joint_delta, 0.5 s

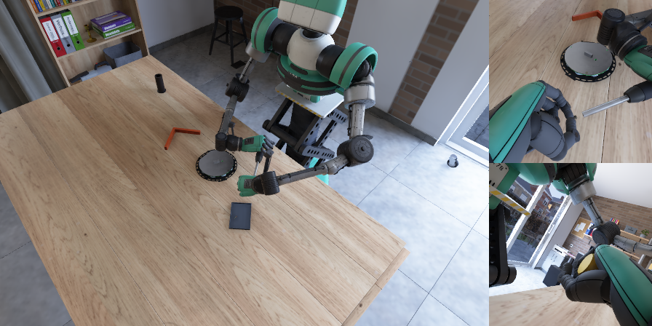R joints 35 12 -44 77 113 -94 -84, 310 75 820, -55 52 -65, -36 56 75, 0, tips 35 64 103, 20 38 68, 6 36 68, -9 32 62, -22 31 60. L joints 58 38 -49 74 95 -84 -22, 503 153 830, -53 -14 -84, -52 83 19, 0, tips 19 -41 106, 20 -54 107, 7 -45 63, -10 -43 56, -22 -42 51. Torso joints 230. Base. Camera 1036 639 1774, -46 -47 -75, -72 69 1

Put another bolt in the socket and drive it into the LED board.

R500501500503499501499500t499501499i501506489m500508492r499512493l501510489 L575426437393462384568500t500496497i500505497m500500500r500500500l501501501 B500500500
